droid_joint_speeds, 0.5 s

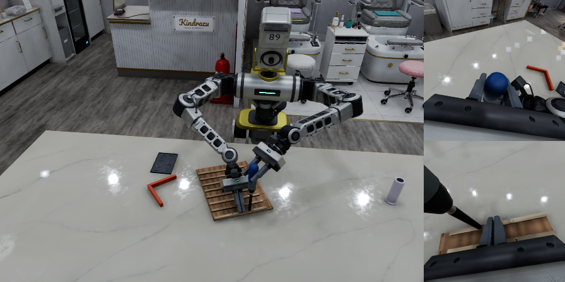R joints 95 27 -119 88 -135 33 -109, 617 -71 32, 68 29 -67, 40 -92 0, 2. L joints 106 21 -108 82 -94 23 24, 615 -49 199, 57 -63 -53, -74 -67 0, 34. Torso joints 289. Base. Camera 1492 -57 940, -82 -12 -57, -15 99 0

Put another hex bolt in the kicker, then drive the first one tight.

[0.00, 0.00, 0.00, 0.00, 0.00, 0.00, 0.00, 0.94, 0.00, 0.00, 0.00, 0.00, -0.01, 0.00, 0.01, 1.00, 0.000, 0.000, 0.000, 0.000]
